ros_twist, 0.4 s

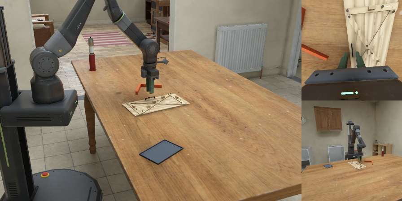R 542 130 818, 1 0 -100, 44 -90 0, 24. Base. Camera 490 -1420 1420, 3 92 -39, 100 -3 0

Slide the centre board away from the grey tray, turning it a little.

twist: {linear: {x: 0.003, y: -0.002, z: -0.057}, angular: {x: -0.03, y: 0.04, z: 0.02}}
gripper: {position: 0.024}
cmd_vel: {linear: {x: 0.000, y: 0.000}, angular: {z: 0.000}}
